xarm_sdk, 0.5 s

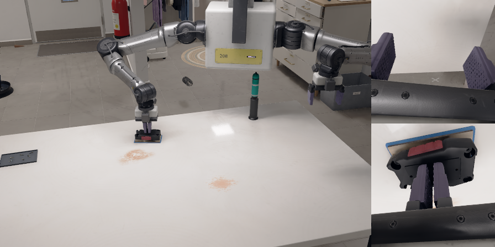R 305 -380 53, 0 0 -100, -11 99 0, 7. L 401 340 276, 0 0 -100, -14 99 0, 94. Base. Camera 1919 73 948, -87 -15 -46, -16 99 -2
right.set_servo_cartesian([305.3, -380.0, 52.8, 179.8, 0.1, -173.7])
right.set_gripper_position(61)
left.set_servo_cartesian([400.8, 340.4, 275.8, -180.0, 0.3, -171.7])
left.set_gripper_position(850)
base.move(0.0, 0.0, 0.0)

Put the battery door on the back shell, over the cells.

right.set_servo_cartesian([307.0, -378.5, 51.8, 179.8, 0.1, -173.7])
right.set_gripper_position(0)
left.set_servo_cartesian([400.6, 340.5, 275.9, -180.0, 0.3, -171.7])
base.move(-0.1, -0.1, 0.0)
